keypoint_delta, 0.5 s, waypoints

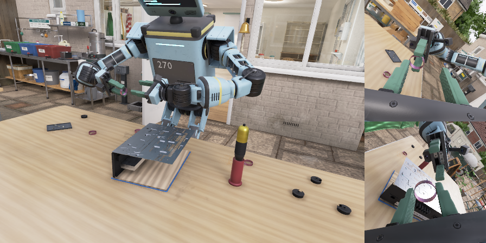R -250 237 997, 87 21 -44, -7 -84 -54, 36. L -174 213 963, -89 0 45, 39 -50 77, 54. Base. Camera 480, 2 35 94, 100 -5 0

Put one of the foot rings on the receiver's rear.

R522503492504421475504480518 L490502505501501499501501499
